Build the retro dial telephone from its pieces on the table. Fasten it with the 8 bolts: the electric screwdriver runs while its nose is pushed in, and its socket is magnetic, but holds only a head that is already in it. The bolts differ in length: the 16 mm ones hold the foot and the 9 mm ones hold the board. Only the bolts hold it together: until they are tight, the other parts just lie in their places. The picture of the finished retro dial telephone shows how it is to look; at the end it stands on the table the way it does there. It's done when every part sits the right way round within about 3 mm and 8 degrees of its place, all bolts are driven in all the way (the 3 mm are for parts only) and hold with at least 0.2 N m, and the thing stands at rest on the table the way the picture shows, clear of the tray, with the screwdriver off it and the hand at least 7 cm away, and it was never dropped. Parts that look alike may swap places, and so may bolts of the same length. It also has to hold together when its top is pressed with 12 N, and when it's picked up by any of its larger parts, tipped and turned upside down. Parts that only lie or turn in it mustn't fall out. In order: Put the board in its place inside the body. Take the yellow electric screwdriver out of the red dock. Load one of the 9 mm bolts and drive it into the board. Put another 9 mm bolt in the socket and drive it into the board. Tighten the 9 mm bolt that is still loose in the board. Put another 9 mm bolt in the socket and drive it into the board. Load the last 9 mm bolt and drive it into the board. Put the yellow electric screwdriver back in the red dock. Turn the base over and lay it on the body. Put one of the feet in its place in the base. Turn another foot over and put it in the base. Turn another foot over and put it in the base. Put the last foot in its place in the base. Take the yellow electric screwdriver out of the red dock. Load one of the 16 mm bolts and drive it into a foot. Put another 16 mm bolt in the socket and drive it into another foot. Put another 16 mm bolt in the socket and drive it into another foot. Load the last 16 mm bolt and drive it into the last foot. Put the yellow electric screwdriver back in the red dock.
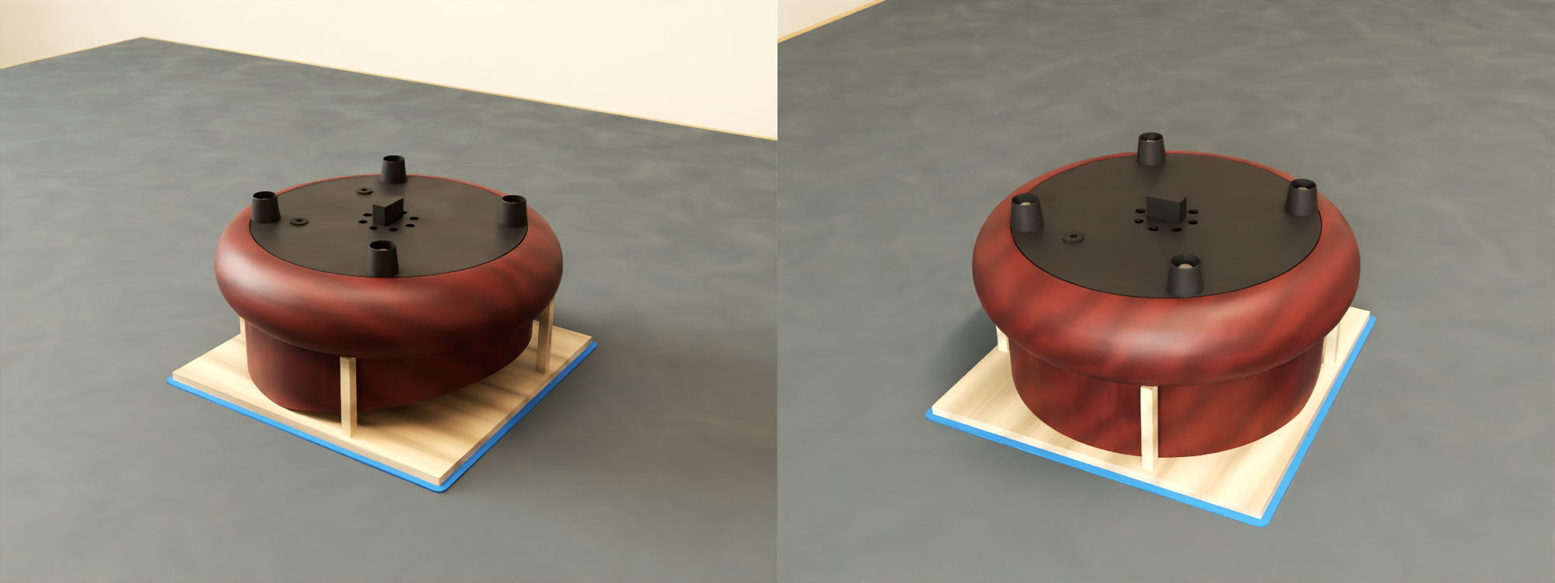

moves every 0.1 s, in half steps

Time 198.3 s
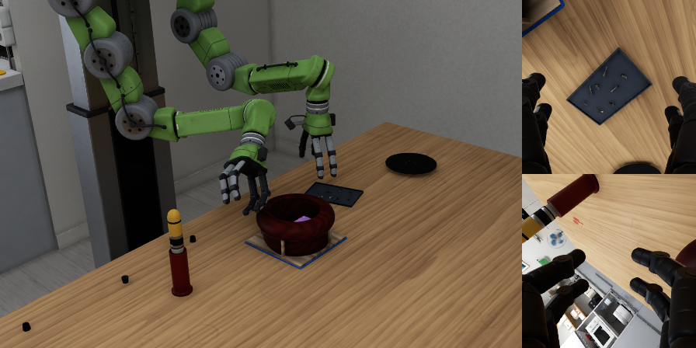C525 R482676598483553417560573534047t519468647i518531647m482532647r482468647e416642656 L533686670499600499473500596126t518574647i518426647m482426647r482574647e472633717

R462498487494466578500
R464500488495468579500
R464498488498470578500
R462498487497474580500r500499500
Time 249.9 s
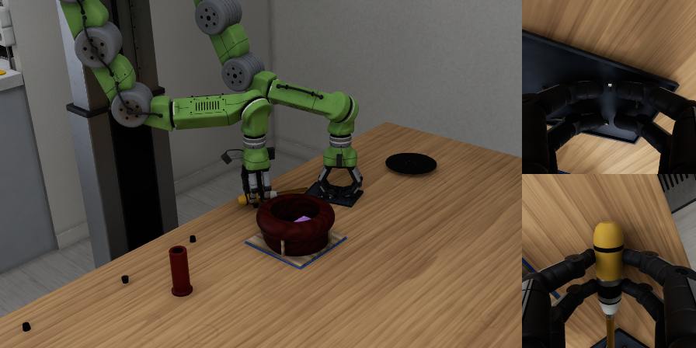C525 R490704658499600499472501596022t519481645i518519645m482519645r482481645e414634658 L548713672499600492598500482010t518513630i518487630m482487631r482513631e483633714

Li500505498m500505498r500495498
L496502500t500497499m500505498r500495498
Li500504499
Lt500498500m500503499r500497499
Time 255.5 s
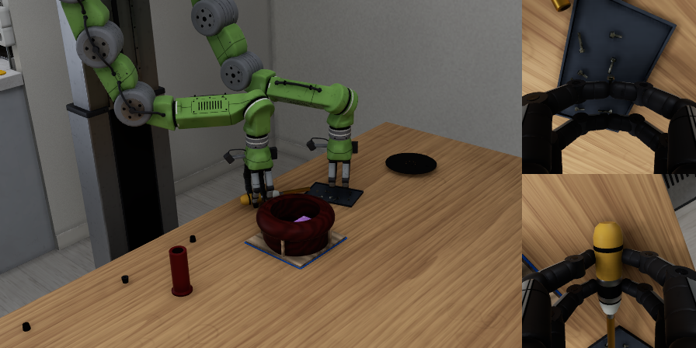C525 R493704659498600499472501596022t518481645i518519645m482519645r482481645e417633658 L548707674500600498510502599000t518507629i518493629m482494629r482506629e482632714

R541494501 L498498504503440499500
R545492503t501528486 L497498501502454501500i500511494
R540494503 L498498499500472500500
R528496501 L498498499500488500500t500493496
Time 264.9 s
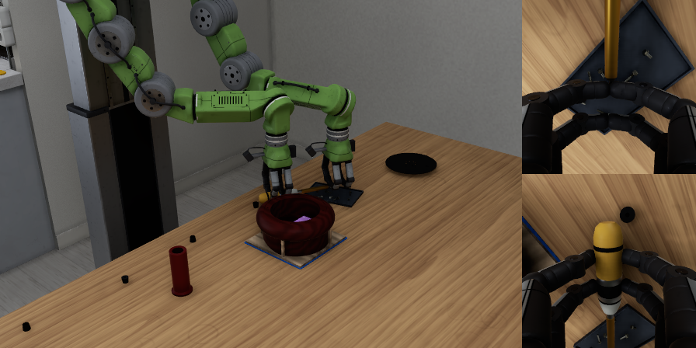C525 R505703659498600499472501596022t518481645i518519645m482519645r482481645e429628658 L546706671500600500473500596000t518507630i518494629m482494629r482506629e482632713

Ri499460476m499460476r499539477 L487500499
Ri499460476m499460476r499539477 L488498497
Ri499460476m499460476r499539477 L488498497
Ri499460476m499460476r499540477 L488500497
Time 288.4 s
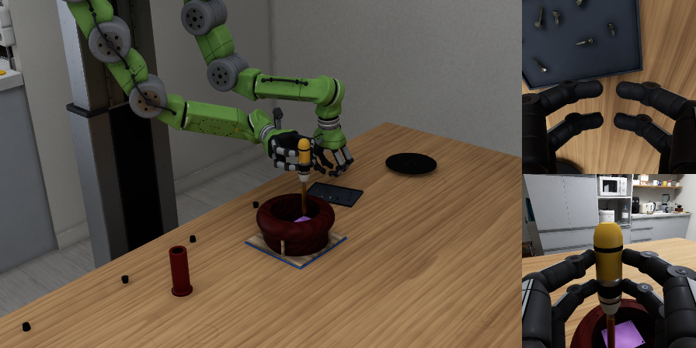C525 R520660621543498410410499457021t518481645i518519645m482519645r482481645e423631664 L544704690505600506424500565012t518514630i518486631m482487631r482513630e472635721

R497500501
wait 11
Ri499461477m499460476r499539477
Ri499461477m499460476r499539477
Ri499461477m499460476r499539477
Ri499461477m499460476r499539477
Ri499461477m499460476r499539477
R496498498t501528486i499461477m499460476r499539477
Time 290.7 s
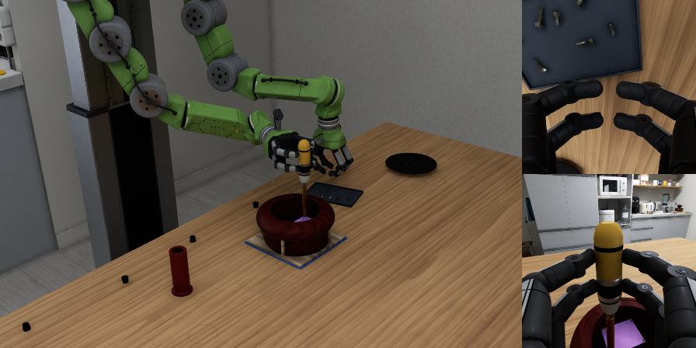C525 R520661621543498410410499457021t519481645i518519645m482519645r482481645e423631664 L544704690505600506424500565012t518514630i518486631m482487631r482513630e472635721

Ri499461477m499460476r499539477
Ri499461477m499460476r499539477
Ri499461477m499460476r499539477
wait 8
R496496498
R496498498
Rt499527486
R496500500
hold
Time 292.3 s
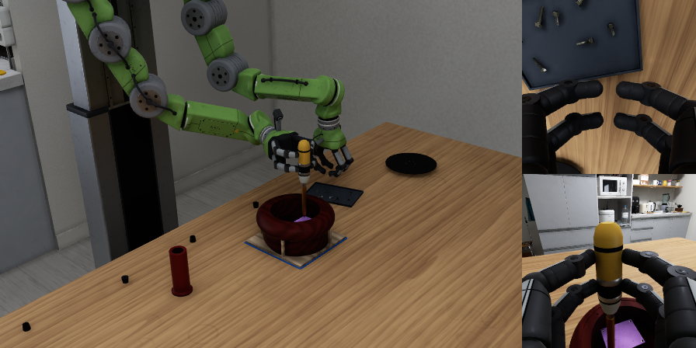C525 R520661621543498410410499457021t518481645i518519645m482519645r482481645e423631664 L544704690505600506424500565012t518514630i518486631m482487631r482513630e472635721

hold
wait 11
Rt501528486
hold
Ri499461477m499460476r499539477
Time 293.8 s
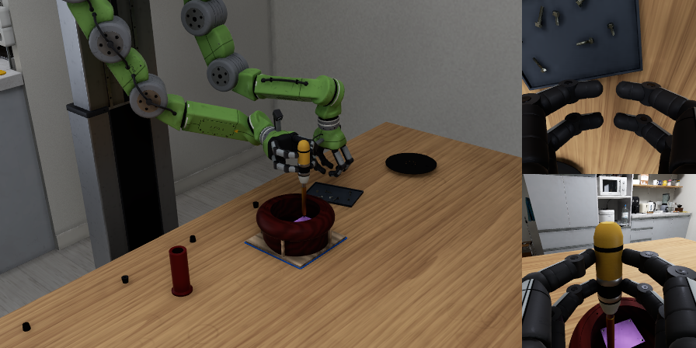C525 R520661621543498410410499457021t519481645i518519645m482519645r482481645e423631664 L544704690505600506424500565012t518514630i518486631m482487631r482513630e472635721

Ri499461477r499539477
hold
hold
R496500500
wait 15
R498498499t499527486
R498500499
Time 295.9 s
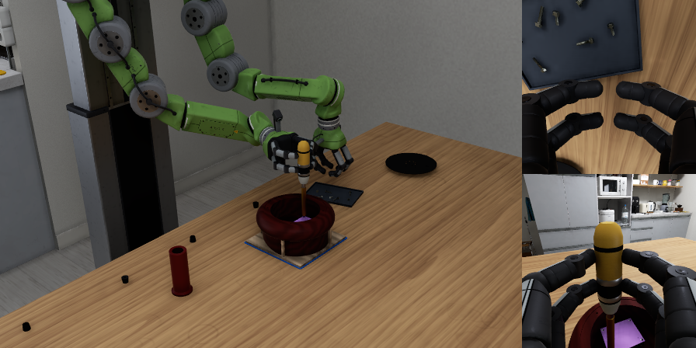C525 R520661621543498410410499457021t518481645i518519645m482519645r482481645e423631664 L544704690505600506424500565012t518514630i518486631m482487631r482513630e472635721

hold
R497498501
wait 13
Rt501528486
R497500501
hold
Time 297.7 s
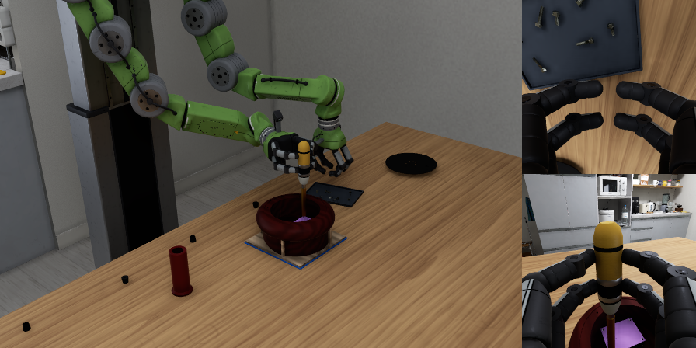C525 R520662621543498410410499457021t519481645i518519645m482519645r482481645e424631664 L544704690505600506424500565012t518514630i518486631m482487631r482513630e472635721

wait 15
Rt499528486
R498502499
hold
Rt500528486
hold
hold
hold
R496502500
hold
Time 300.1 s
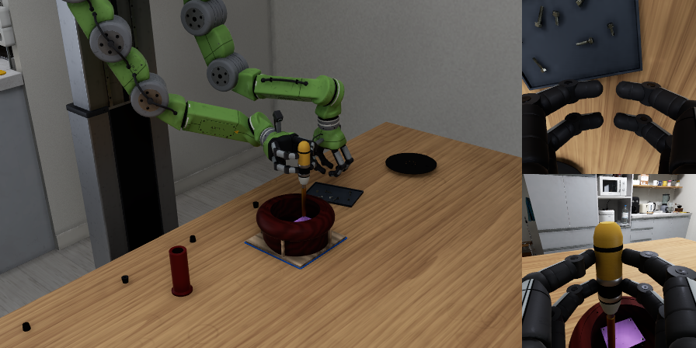C525 R520662621543498410410499457021t518481645i518519645m482519645r482481645e424630664 L544704690505600506424500565012t518514630i518486631m482487631r482513630e472635721

hold
hold
hold
hold
hold
hold
hold
hold
hold
hold
hold
hold
R496504498
hold
hold
R496504500
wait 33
Rr499539477
Rr499539477
Rr499539477
Rr499539477
Rr499539477
Rm499460475r499539477
Rm499460475r499539477
Rr499539477
Rr499539477
Rr499539477
Rr499539477
Rr499539477
Ri499461477r499539477
Ri499461477r499539477
Ri499461477r499539477
Ri499461477r499539477
Ri499461477m499460475r499539477
Ri499461477m499460475r499539477
Ri499461477m499460475r499539477
Ri499461477m499460475r499539477
Ri499461477m499460475r499539477
Ri499461477m499460475r499539477
Ri499461477m499460475r499539477
Ri499461477m499460475r499539477
Ri499461477m499460475r499539477
Ri499461477m499460475r499539477
Ri499461477m499460475r499539477
Ri499461477m499460475r499539477
R496500498i499461477m499460475r499539477
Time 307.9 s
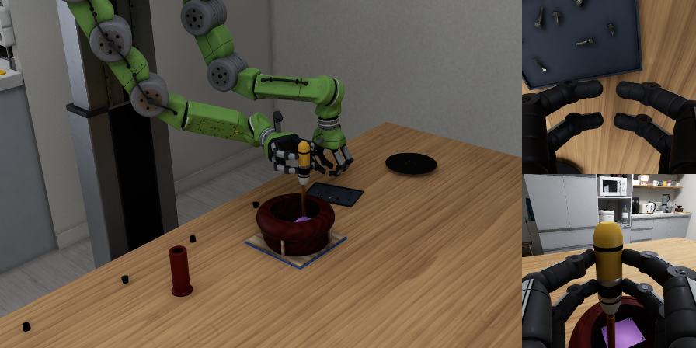C525 R520662621543498410410499457021t518481645i518519645m482519645r482481645e424630664 L544704690505600506424500565012t518514630i518486631m482487631r482513630e472635721

R498496499i499461477m499460475r499539477
R498496499i499461477m499460475r499539477
Ri499461477m499460475r499539477
Ri499461477m499460475r499539477
R497500501i499461477m499460475r499539477
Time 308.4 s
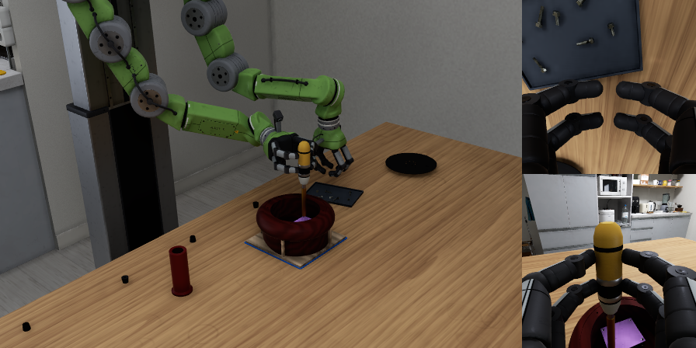C525 R520662621543498410410499457021t518481645i518519645m482519645r482481645e424631664 L544704690505600506424500565012t518514630i518486631m482487631r482513630e472635721

Ri499461477m499460475r499539477
R497502501i499461477m499460475r499539477
Ri499461477m499460475r499539477
R497504501i499461477m499460475r499539477
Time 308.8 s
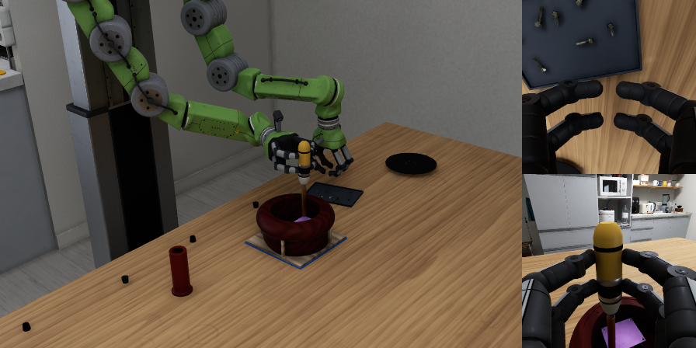C525 R520662621543498410410499457021t518481645i518519645m482519645r482481645e424630664 L544704690505600506424500565012t518514630i518486631m482487631r482513630e472635721

R496506500i499461477m499460475r499539477
Ri499461477m499460475r499539477
Ri499461477m499460475r499539477
Ri499461477m499460475r499539477
Ri499461477m499460475r499539477
Ri499461477m499460475r499539477
Ri499461477m499460475r499539477
Ri499461477m499460475r499539477
Ri499461477m499460475r499539477
Ri499461477m499460475r499539477
Ri499461477m499460475r499539477
Ri499461477m499460475r499539477
Ri499461477m499460475r499539477
Ri499461477m499460475r499539477
Ri499461477m499460475r499539477
Ri499461477m499460475r499539477
Ri499461477m499460475r499539477
Ri499461477m499460475r499539477
Ri499461477m499460475r499539477
Ri499461477m499460475r499539477
Ri499461477m499460475r499539477
Ri499461477m499460475r499539477
Ri499461477m499460475r499539477
Ri499461477m499460475r499539477
Ri499461477m499460475r499539477
Ri499461477m499460475r499539477
Ri499461477m499460475r499539477
Ri499461477m499460475r499539477
Ri499461477m499460475r499539477
Ri499461477m499460475r499539477
Ri499461477m499460475r499539477
Ri499461477m499460475r499539477
Ri499461477m499460475r499539477
Ri499461477m499460475r499539477
Ri499461477m499460475r499539477
Ri499461477m499460475r499539477
Ri499461477m499460475r499539477
Ri499461477m499460475r499539477
Ri499461477m499460475r499539477
Ri499461477m499460475r499539477
Ri499461477m499460475r499539477
Ri499461477m499460475r499539477
Ri499461477m499460475r499539477
Ri499461477m499460475r499539477
Ri499461478m499460476r499539478
Ri499461478m499460476r499539478
Ri499461477m499460475r499539477
Ri499461477m499460475r499539477
Ri499461477m499460475r499539477
Ri499462478m499460476r499539478
Ri499462478m499460476r499539478
Ri499461477m499460475r499539477
Ri499461477m499460475r499539477
Ri499461477m499460475r499539477
Ri499462478m499460476r499539478
Ri499462478m499460476r499539478
Ri499461477m499460475r499539477
Ri499461477m499460475r499539477
Ri499461477m499460475r499539477
Rt501528485i499462478m499460475r499539477
Ri499462478m499460475r499539477
Ri499461478m499460476r499539478
Ri499461478m499460476r499539478
Ri499461478m499460476r499539478
R496502498i499461478m499460476r499539478
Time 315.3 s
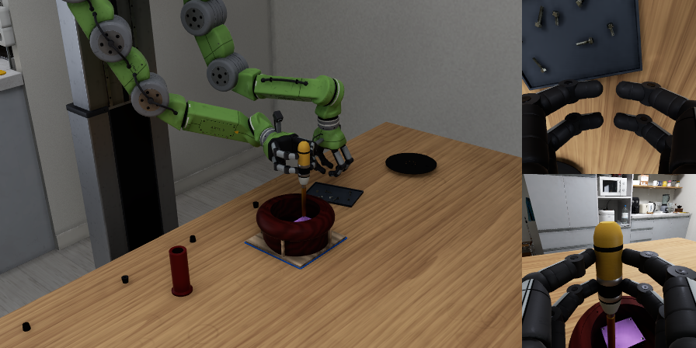C525 R520662621543498410410498457021t519481645i518519645m482519645r482481645e424630664 L544704690505600506424500565012t518514630i518486631m482487631r482513630e472635721

R496496498i499461477m499460475r499539477
R498496499i499461477m499460475r499539477
R498496499t499528486i499461478m499460476r499539478
Ri499461478m499460476r499539478
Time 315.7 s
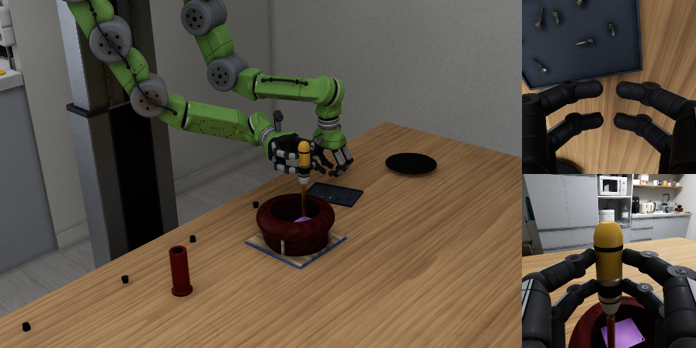C525 R520662621543498410410498457021t519482645i518519645m482519645r482481645e424631664 L544704690505600506424500565012t518514630i518486631m482487631r482513630e472635721

R498498499i499461478m499460476r499539478
R497500501i499461477m499460475r499539477
R497502501i499461477m499460475r499539477
Ri499461477m499460475r499539477
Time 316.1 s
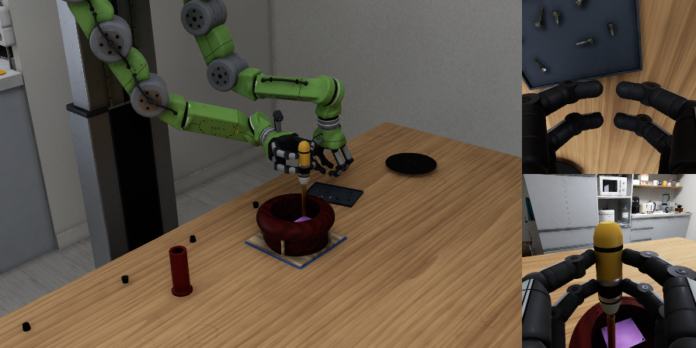C525 R520662621543498410410499457021t518481645i518519645m482519645r482482645e424630664 L544704690505600506424500565012t518514630i518486631m482487631r482513630e472635721

R496504498i499461478m499460476r499539478
Ri499461478m499460476r499539478
Ri499461478m499460476r499539478
R498506499i499461477m499460475r499539477
Ri499461477m499460475r499539477
